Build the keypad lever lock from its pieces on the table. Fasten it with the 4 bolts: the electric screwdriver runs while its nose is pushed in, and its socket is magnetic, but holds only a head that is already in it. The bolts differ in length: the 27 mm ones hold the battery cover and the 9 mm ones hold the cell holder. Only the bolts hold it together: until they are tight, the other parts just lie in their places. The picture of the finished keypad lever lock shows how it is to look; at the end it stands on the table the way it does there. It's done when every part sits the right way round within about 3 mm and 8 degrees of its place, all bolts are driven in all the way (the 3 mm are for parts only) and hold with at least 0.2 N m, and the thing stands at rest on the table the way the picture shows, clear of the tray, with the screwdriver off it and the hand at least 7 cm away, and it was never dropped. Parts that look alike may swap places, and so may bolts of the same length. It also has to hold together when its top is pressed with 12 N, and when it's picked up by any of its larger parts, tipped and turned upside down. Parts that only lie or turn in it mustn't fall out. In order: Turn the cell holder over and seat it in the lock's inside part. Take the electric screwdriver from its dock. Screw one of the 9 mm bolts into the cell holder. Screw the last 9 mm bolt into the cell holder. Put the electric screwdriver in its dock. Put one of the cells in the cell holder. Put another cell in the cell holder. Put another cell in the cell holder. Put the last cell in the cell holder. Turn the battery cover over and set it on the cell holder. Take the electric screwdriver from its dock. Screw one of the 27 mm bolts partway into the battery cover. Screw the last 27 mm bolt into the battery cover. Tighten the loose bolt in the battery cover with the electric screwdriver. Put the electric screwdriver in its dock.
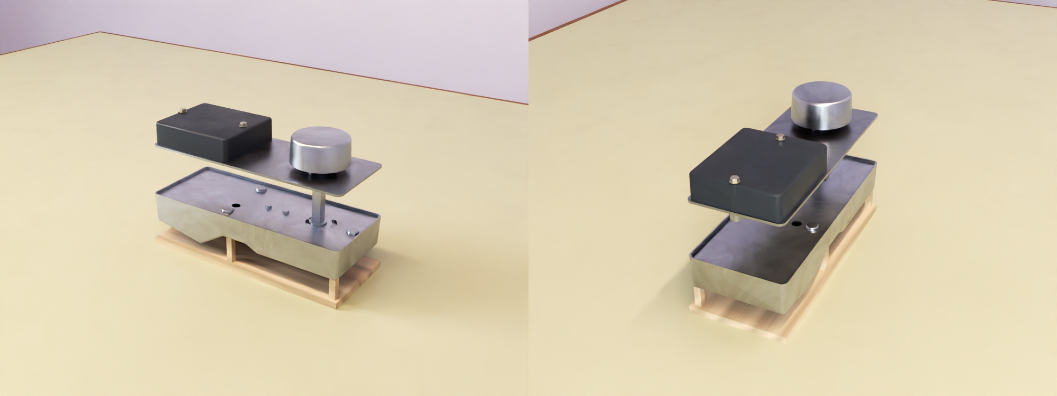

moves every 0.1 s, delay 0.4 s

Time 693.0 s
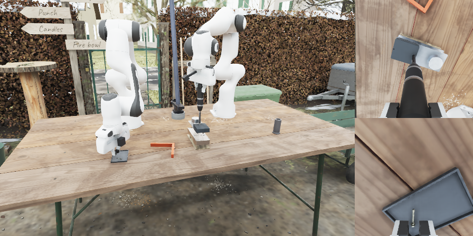C519 R425630497500600500542500591012e427487562 L531562541500600501449499586032e583475643

L500501501
L500497501
L499493500
L498488498499500502500
L494481495497500505500
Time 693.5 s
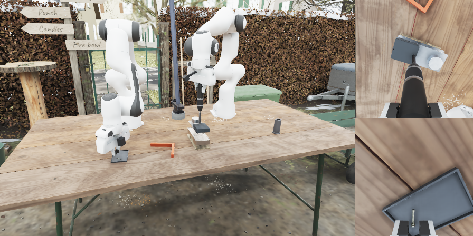C519 R425630497500600500542500591012e427487562 L531562541500600500449499586032e583475643

L490481493494500510500
L487485491491500515500
L484490490488500520500
L482496488485500524500
L482499488484500524500
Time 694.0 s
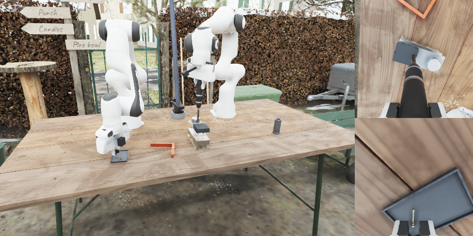C519 R425630497500600500542500591012e427487562 L528555539492600496449499586032e581475647

L485500488486499521500
L487500490489499516500
L490501492493499510500
L492501495496500505500
hold
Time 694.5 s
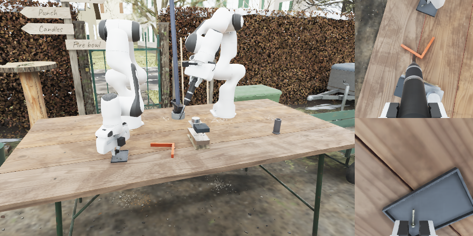C519 R425630497500600500542500591012e427487562 L520553534457587475450500586032e580474651

L499499500500500501500
hold
hold
hold
L500499500499500501500
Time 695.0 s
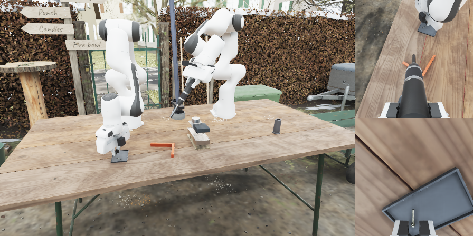C519 R425630497500600500542500591012e427487562 L516554531447578468449501586032e581474648

hold
hold
hold
hold
hold
hold
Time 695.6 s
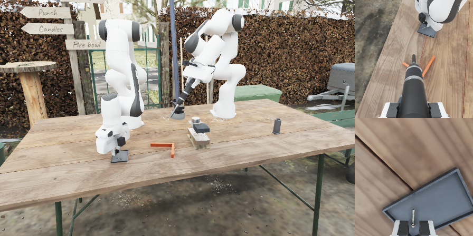C519 R425630497500600500542500591012e427487562 L516554531446578467449501586032e581474648

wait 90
R501502500
R503504499499500501500
R505508498497501501500e511506494
R507510496496501501500
R507511496497501502500
R504509497e511507493
R502506499
R500503499e506503498
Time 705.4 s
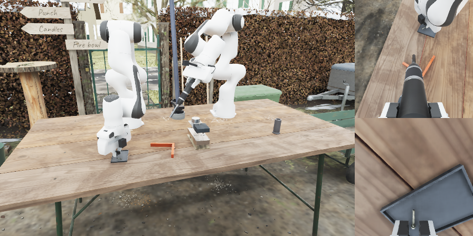C519 R426633496499600497543503590012e430490559 L516554531446578467449501586032e581474648

R500501499
R500501500
Re505501500
R500501500
R500501500
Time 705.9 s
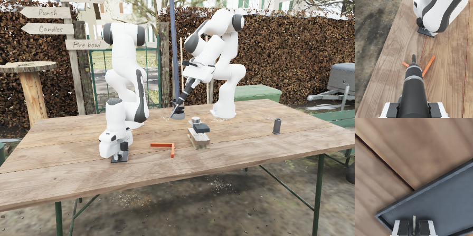C519 R428636495498600495543505590012e434492557 L516554531446578467449501586032e581474648

R500501501e505501500
hold
hold
hold
R500500500500500500488
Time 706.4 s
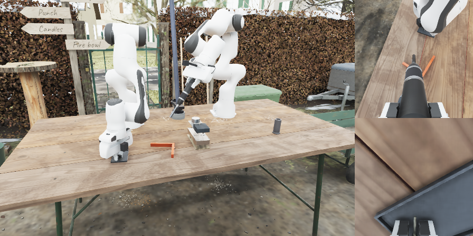C519 R427637495498600495543505590011e435492557 L516554531446578467449501586032e581474648

hold
hold
R499501500
hold
hold
hold
